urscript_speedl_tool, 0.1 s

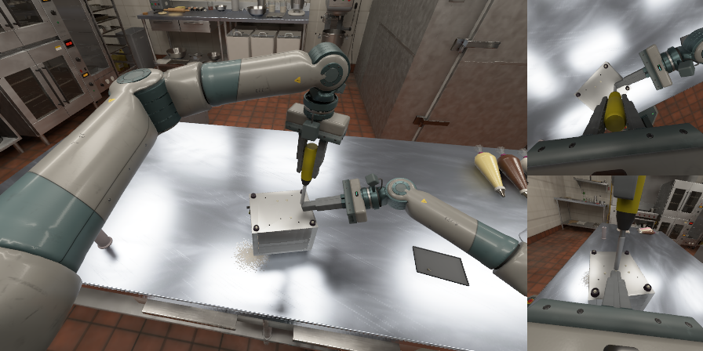R 131 557 443, -92 38 14, 15 1 99, 0. L 117 404 444, 0 100 0, 86 0 -50, 32. Camera 740, 0 69 72, 100 0 0

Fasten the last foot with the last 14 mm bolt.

speedl(in_tool([0.000, 0.000, 0.000, 0.00, 0.00, 0.00]), a=5) # right
rq_move(255) # right
speedl(in_tool([0.010, -0.003, 0.002, 0.01, -0.02, 0.69]), a=5) # left
rq_move(210) # left
